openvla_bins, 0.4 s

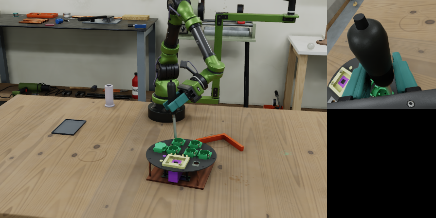R 23 -10 1455, -76 62 -20, -35 -14 92, 36. Camera 1466, 1 -93 -36

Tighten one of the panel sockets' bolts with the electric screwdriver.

133 131 120 151 126 138 0
